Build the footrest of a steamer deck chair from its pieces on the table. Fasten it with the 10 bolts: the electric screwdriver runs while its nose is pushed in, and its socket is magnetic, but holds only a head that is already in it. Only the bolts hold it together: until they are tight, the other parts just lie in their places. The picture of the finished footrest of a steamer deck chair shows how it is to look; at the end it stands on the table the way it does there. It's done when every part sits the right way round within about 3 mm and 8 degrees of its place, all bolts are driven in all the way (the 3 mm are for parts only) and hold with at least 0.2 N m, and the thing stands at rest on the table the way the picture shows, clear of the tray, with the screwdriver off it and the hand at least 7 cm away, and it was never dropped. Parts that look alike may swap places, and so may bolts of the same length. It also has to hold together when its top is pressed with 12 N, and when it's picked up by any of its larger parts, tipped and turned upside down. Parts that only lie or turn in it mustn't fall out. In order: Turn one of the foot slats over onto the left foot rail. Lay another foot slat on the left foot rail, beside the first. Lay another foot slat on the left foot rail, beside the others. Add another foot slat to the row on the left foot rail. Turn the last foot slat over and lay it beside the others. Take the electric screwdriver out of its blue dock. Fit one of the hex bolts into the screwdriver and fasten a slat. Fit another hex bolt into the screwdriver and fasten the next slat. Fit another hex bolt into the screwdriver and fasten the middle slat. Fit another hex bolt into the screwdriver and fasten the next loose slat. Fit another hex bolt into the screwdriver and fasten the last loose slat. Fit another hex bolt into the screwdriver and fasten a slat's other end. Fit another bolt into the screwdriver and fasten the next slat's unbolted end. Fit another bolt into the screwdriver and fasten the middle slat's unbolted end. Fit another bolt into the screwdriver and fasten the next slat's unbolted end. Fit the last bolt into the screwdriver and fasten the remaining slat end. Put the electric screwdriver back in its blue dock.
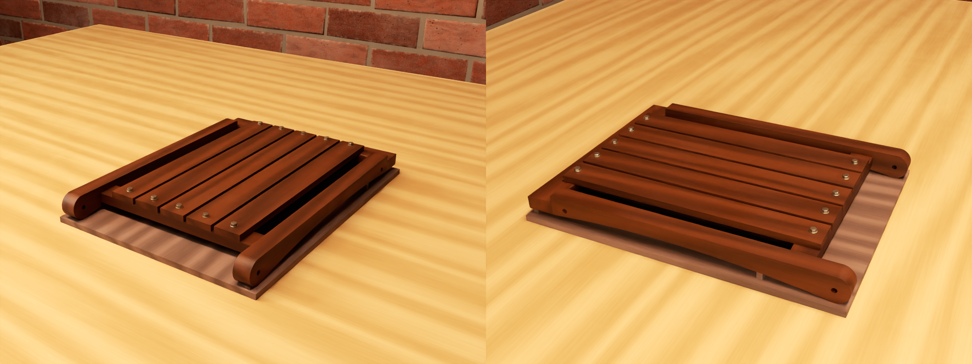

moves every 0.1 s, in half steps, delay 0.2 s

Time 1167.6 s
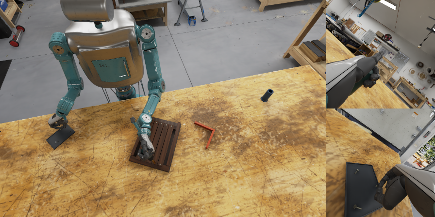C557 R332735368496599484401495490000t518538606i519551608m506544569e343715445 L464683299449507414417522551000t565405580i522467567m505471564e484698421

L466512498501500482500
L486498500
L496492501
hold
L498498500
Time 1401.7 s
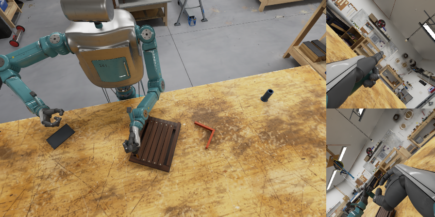C557 R378667350599491505505493400003t518534607i519560608m506544574e286651422 L449674309427494432432505573000t565405580i522468565m505471564e485701425

hold
hold
hold
hold
hold
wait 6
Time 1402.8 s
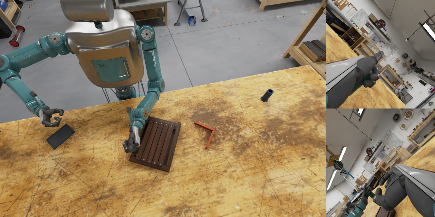C557 R378667350599491505505493400003t518534607i519560608m506544574e286651422 L449674309427494432432505573000t565405580i522468565m505471564e485701425

hold
hold
hold
hold
hold
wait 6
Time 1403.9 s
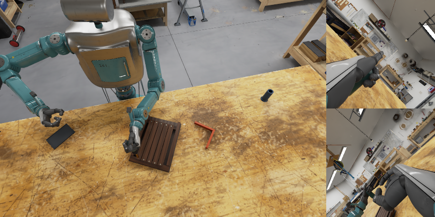C557 R378667350599491505505493400003t518534607i519560608m506544574e286651422 L449674309427494432432505573000t565405580i522468565m505471564e485701425

hold
hold
hold
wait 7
L498500502
L496502501
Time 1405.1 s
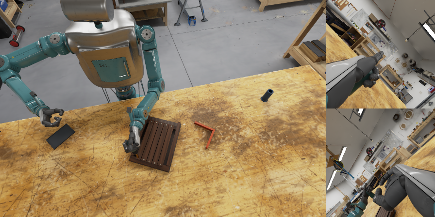C557 R378667350599491505505493400003t518534607i519560608m506544574e286651422 L449674309427494432432505573000t565405580i522468565m505471564e485701425

L496504501
L498506502
L500506500
L500504500
L500504500
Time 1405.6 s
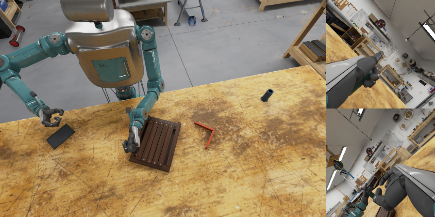C557 R378667350599491505505493400003t518534607i519560608m506544574e286651422 L448675309427494432432505573000t565405580i522468565m505471564e484701426

L500506500
L500506500
L500504500
hold
hold
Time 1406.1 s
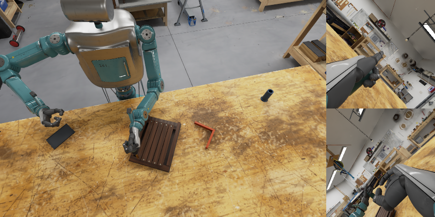C557 R378667350599491505505493400003t518534607i519560608m506544574e286651422 L448677309427494432432505573000t565405580i522468565m505471564e484702426

hold
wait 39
L500502502
L500508502
L500512500
L500512500
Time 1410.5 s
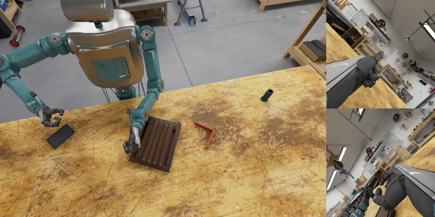C557 R378667350599491505505493400003t518534607i519560608m506544574e286651422 L448678309427494432432505573000t565405580i522468565m505471564e484702427

L500516500
L500516498502500500500
L500514498
hold
hold
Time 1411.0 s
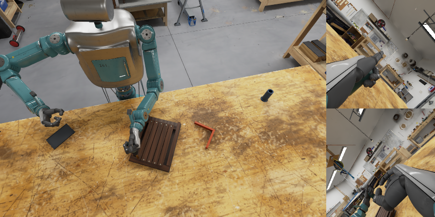C557 R378667350599491505505493400003t518534607i519560608m506544574e286651422 L448679309427495432432506573000t565405580i522468565m505471564e483702427

hold
hold
L502512500e483508507
L502514500
hold
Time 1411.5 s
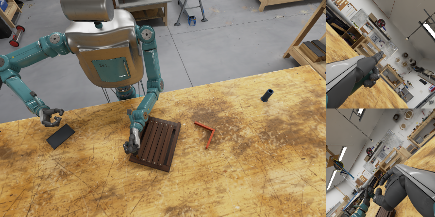C557 R378667350599491505505493400003t518534607i519560608m506544574e286651422 L448679309427495432432506573000t565405580i522468565m505471564e482703427

L502514498
L502516498
hold
hold
L502516500
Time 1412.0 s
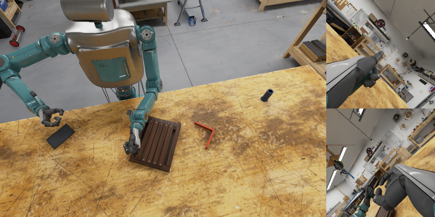C557 R378667350599491505505493400003t518534607i519560608m506544574e286651422 L448679309427495432432506573000t565405580i522468565m505471564e482703427

hold
L500516500
hold
L502518498
hold
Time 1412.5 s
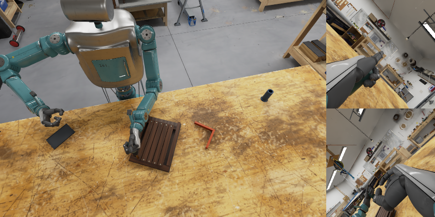C557 R378667350599491505505493400003t518534607i519560608m506544574e286651422 L448680309427495432432506573000t565405580i522468565m505471564e481703427

hold
hold
L502516500
hold
L502516500
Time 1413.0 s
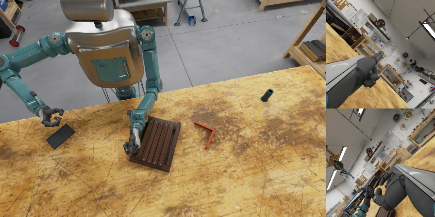C557 R378667350599491505505493400003t518534607i519560608m506544574e286651422 L448680309427496432432506573000t565405580i522468565m505471564e482703427

hold
L502518498
hold
hold
hold
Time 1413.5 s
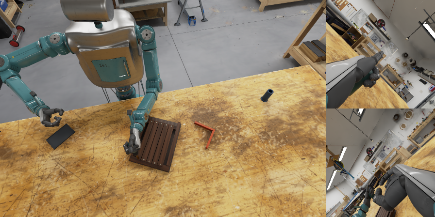C557 R378667350599491505505493400003t518534607i519560608m506544574e286651422 L448680309427495432432506573000t565405580i522468565m505471564e482703427

hold
hold
hold
L500516500
L500518500
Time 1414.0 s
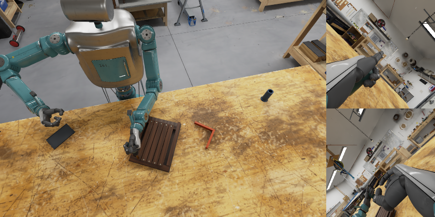C557 R378667350599491505505493400003t518534607i519560608m506544574e286651422 L448680309427496432432506573000t565405580i522468565m505471564e482703427

hold
hold
hold
hold
hold
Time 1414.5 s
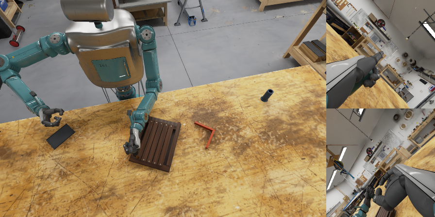C557 R378667350599491505505493400003t518534607i519560608m506544574e286651422 L448680309427496432432506573000t565405580i522468565m505471564e481703427

hold
hold
L502518500
hold
hold
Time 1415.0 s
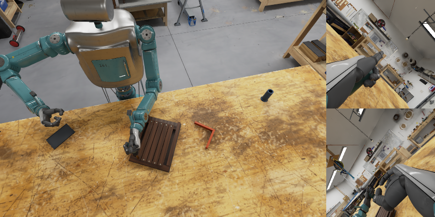C557 R378667350599491505505493400003t518534607i519560608m506544574e286651422 L448680309427496432432506573000t565405580i522468566m505471564e481703427

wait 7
L502514498
L502506498
L509502493503500509500
L530502481511500518500
L548506467518500527500
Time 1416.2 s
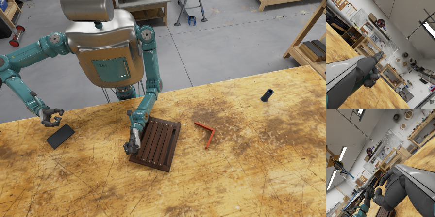C557 R378667350599491505505493400003t518534607i519560608m506544574e286651422 L448680309427496432432505573000t565405580i522468566m505471564e482703427

L555510462521500532500
L555514462523498532500
L553518464523498530500
L546516469518500525500
L530504481510500514500
